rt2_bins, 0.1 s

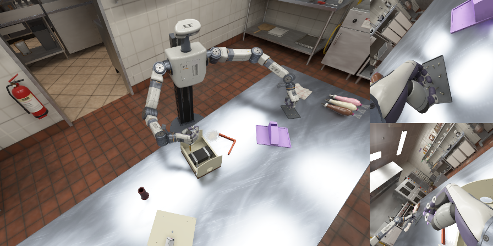R 634 -155 249, -32 95 2, 95 32 8, 0, tips 18 32 122, 23 44 123, 5 41 122, -10 39 75, -21 37 73. L 535 668 29, 0 0 -100, -100 -2 0, 3, tips 17 -34 107, 18 -61 108, 7 -44 74, -10 -40 66, -22 -39 60. Base. Camera 1259 -408 1075, -64 18 -75, 34 94 -7

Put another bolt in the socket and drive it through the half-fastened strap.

0 128 128 128 128 128 128 255 128 128 128 128 128 128 128 128 128 128 128 128 128 128 128 128 128 124 128 128 126 246 128 128 128 128 128 128 128 128 128 128 128 128 128 128 128 128 128 128
